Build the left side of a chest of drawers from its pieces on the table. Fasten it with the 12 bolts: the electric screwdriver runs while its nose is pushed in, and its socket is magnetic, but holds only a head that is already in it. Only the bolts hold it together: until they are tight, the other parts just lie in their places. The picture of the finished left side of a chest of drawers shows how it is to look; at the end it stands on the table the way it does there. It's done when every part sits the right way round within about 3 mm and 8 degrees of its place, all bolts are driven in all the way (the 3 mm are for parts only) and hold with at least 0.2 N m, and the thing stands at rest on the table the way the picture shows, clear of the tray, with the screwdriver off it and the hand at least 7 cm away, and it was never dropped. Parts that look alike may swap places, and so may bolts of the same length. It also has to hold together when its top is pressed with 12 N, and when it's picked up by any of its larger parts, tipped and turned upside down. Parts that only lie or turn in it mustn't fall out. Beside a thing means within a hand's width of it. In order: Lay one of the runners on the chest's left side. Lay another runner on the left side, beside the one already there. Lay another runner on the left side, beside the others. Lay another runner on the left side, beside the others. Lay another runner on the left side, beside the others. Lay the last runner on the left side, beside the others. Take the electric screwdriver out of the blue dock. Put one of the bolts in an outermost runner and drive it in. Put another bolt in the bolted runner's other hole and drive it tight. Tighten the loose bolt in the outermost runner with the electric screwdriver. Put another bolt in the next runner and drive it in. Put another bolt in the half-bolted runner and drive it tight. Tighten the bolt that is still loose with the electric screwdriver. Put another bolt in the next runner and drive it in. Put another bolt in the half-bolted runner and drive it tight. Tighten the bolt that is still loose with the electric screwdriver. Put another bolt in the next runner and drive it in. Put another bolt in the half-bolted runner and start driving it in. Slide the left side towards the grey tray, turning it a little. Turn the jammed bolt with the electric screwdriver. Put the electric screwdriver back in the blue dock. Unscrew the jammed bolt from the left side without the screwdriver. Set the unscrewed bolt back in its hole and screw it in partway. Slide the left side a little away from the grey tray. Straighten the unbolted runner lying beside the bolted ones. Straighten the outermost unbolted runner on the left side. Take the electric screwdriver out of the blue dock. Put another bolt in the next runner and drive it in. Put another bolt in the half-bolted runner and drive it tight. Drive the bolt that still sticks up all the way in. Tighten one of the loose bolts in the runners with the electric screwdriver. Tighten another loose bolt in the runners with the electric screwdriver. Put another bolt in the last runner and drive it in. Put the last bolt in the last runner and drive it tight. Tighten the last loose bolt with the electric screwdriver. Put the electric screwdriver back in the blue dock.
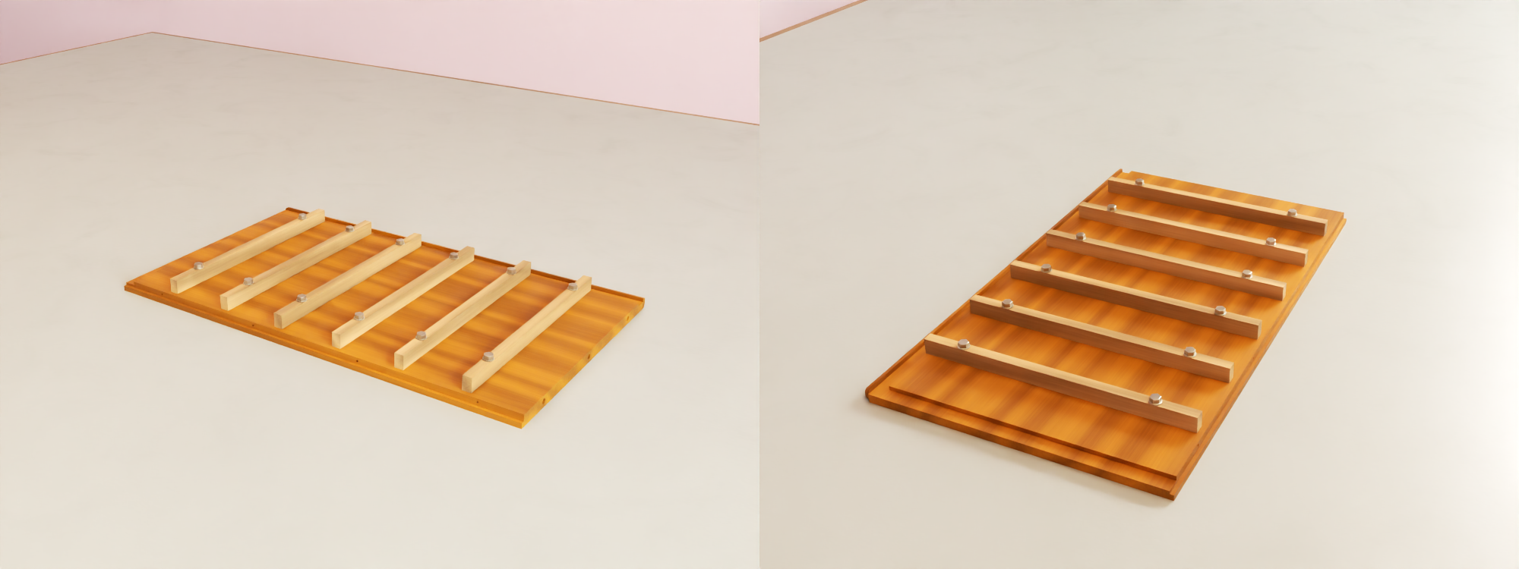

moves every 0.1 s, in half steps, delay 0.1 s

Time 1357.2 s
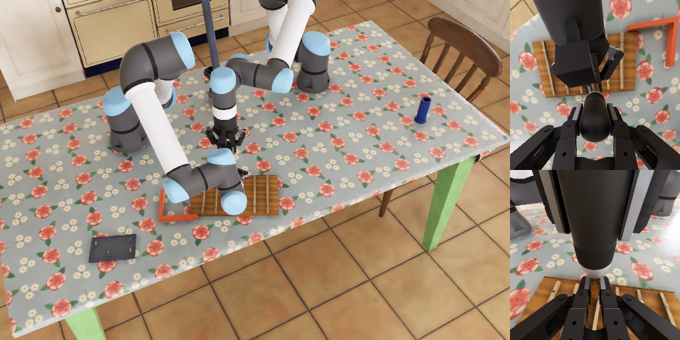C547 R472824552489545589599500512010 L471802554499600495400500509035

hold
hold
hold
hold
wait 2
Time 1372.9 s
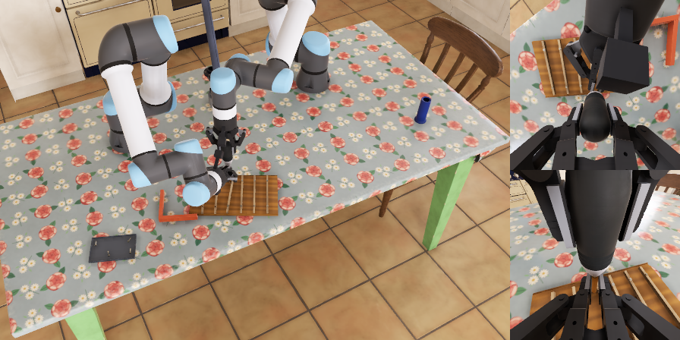C547 R470822550526551582595499470009 L471801554499600496400499510035

hold
hold
hold
hold
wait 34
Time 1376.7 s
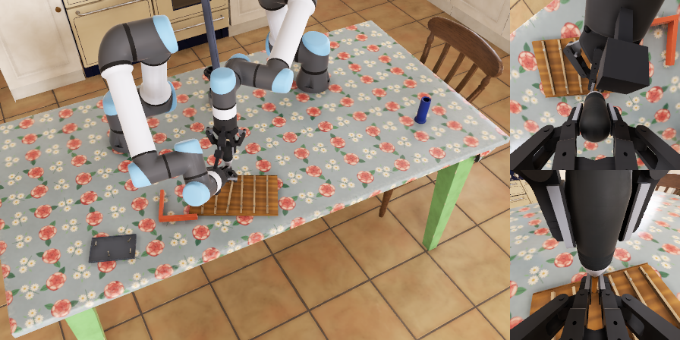C547 R470822550526551582595499470009 L471801554499600496401499510035

hold
hold
hold
hold
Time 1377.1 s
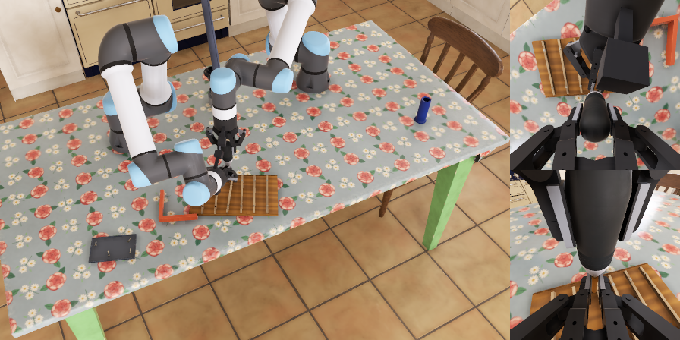C547 R470822550526551582595499470009 L471801554499600496401499510035

hold
hold
hold
hold
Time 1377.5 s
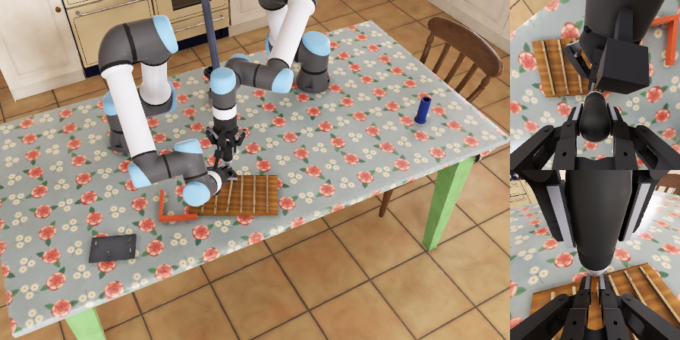C547 R470822551526551582595499470009 L471801554499600496401499510035

hold
hold
hold
hold
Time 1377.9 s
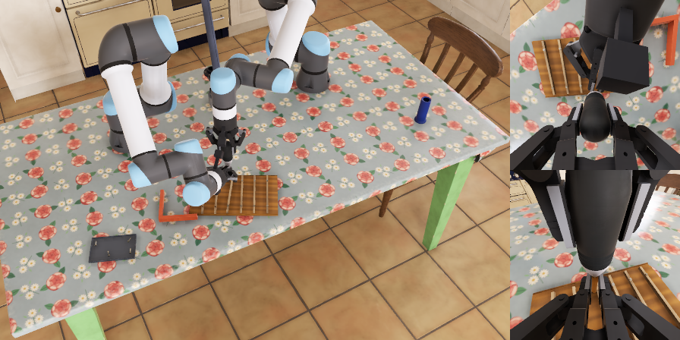C547 R470822550526551582595499470009 L471801554499600496400499510035

hold
hold
hold
hold
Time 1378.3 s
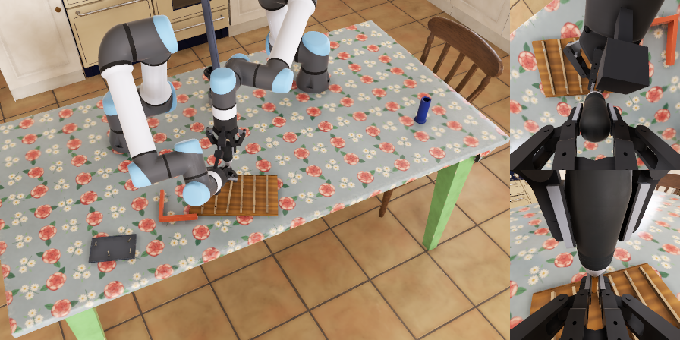C547 R470822550526551582595499470009 L471801554499600496400499510035

hold
hold
hold
hold
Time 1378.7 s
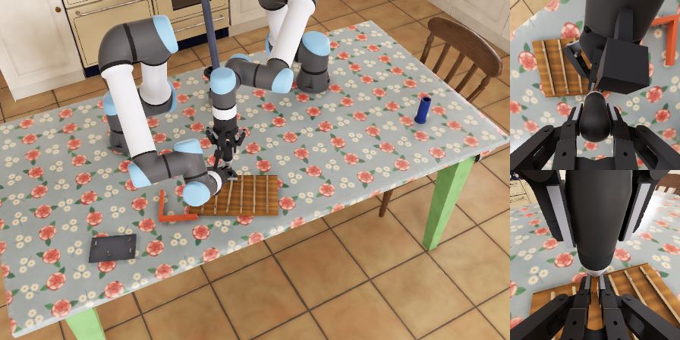C547 R470822550526551582595499470009 L471801554499600496401499510035

hold
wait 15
R500500500500500500515
R500500500500500500509
hold
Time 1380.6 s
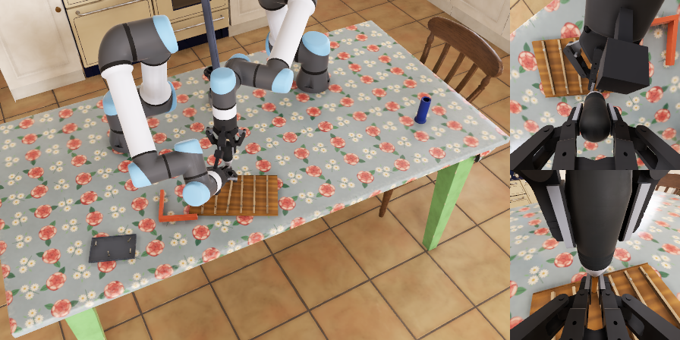C547 R470822550526551582595499470017 L471802554499600496400499510035

hold
hold
hold
R499500497
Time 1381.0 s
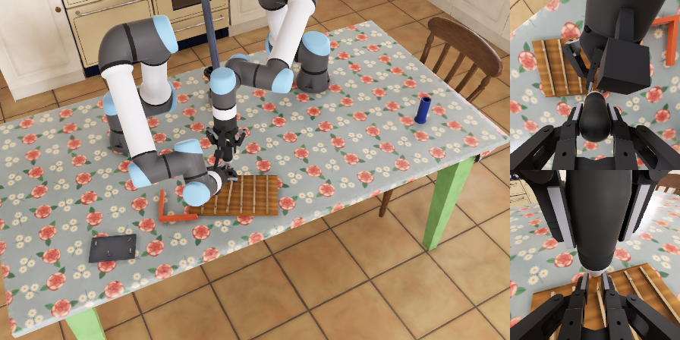C547 R470822550526551582595499470018 L471802554499600496400499510035

R498500490
R493500477500502500500
R487502466500506500500
R482506461497518501500
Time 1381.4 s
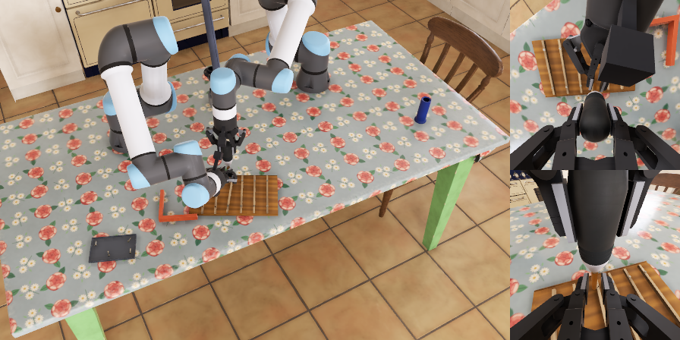C547 R469822548527551582595499469018 L471802554499600496400499510035

R478512462495538502500
R474516469494554504500
R474520475493562506500
R476518481491566505500 L500496500
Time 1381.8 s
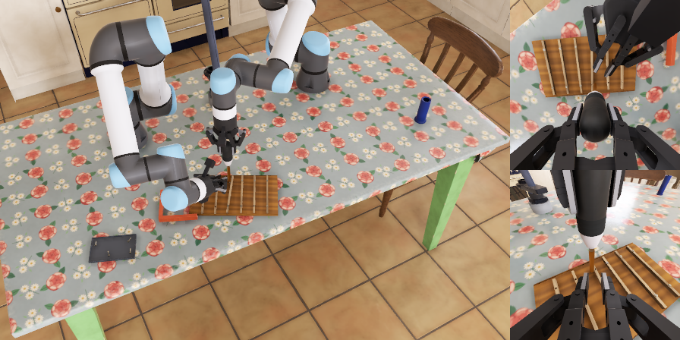C547 R465824540545554571584500446018 L471802554499600496400499510035

R477518483493568506500
R477520483494566508482
R475522482494568508500
R477524483494566508500
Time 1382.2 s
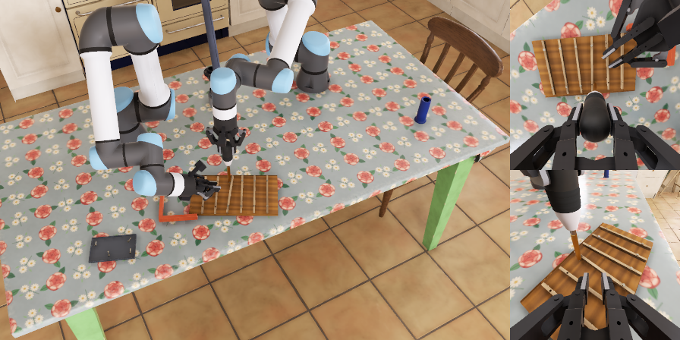C547 R459829535570559540549501413015 L471802554499600496400499510035

R480530485496562509500
R485532489497550507500
R491530496497532503500
R498528499497516501500
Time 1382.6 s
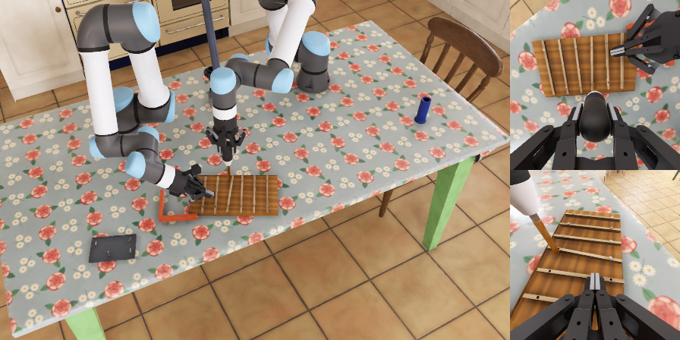C547 R455835532576564506508500400000 L471802554499600496400499510035

R500522500
R500514500
hold
hold
